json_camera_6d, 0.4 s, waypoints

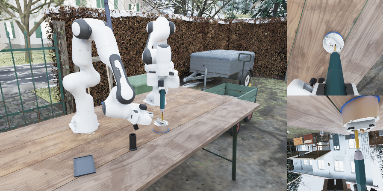R 41 113 1208, 89 16 42, -33 -39 86, 2. L 118 -23 1277, 1 95 30, 94 10 -32, 28. Camera 1387, 0 -95 -30
{"right": {"position": [0.041, 0.113, 1.208], "rotation": [-0.300, 0.907, 0.295, -0.332, -0.389, 0.859], "gripper": 0.002}, "left": {"position": [0.118, -0.023, 1.277], "rotation": [0.339, -0.282, 0.897, 0.941, 0.096, -0.325], "gripper": 0.028}}

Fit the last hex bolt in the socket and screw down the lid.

{"right": {"position": [0.047, 0.118, 1.224], "rotation": [-0.210, 0.955, 0.208, -0.371, -0.275, 0.887], "gripper": 0.000}, "left": {"position": [0.119, -0.020, 1.278], "rotation": [0.345, -0.271, 0.899, 0.939, 0.092, -0.332], "gripper": 0.000}}
